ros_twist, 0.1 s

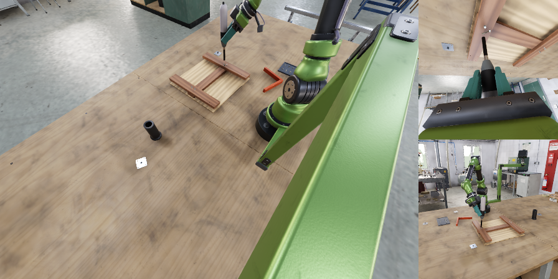R 413 -184 164, 52 29 -80, -48 88 0, 32. Camera 19 449 527, 29 -37 -88, -79 -61 0

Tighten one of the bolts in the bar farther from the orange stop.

twist: {linear: {x: -0.015, y: -0.005, z: -0.003}, angular: {x: 0.07, y: -0.19, z: 0.06}}
gripper: {position: 0.022}
